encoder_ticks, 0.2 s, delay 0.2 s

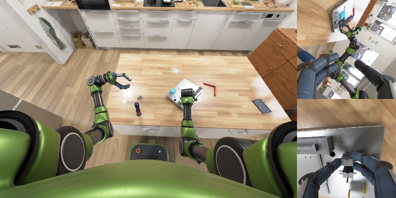R joints 5 5 96 -29 -61 -137, 575 -321 75, 13 -7 -99, -73 67 -15, 20, tips 0 -19 146, 12 18 147, -12 18 147. L joints 21 17 87 111 -94 131, 546 165 321, -7 -95 -30, 39 -30 87, 31, tips 0 25 145, 12 -23 147, -12 -24 147. Torso joints 647. Base. Camera 101 3 876, 50 2 -87, 4 -100 0
2106,2104,3138,1713,1350,487,20,0,-19,146,12,18,147,-12,18,147,2292,2239,3040,3311,977,3534,31,0,25,145,12,-23,147,-12,-24,147,647,0,0,2048

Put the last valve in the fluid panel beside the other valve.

2106,2104,3137,1712,1352,489,23,0,-21,146,12,20,147,-12,20,147,2292,2239,3040,3311,977,3534,31,0,25,145,12,-23,146,-12,-24,147,647,0,0,2048
